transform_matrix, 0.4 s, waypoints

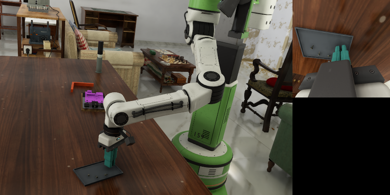R 842 -24 25, 0 0 -100, -100 -2 0, 6. Base. Camera 1533 517 629, -79 -49 -36, -56 81 13
matrix: 0.023 -1.000 0.002 0.842 -1.000 -0.023 0.003 -0.024 -0.003 -0.002 -1.000 0.025; gripper: 0.006
base: 0.000 0.000 0.000

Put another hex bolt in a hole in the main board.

matrix: -0.202 -0.979 0.002 0.843 -0.979 0.202 0.003 -0.024 -0.004 -0.001 -1.000 0.022; gripper: 0.000
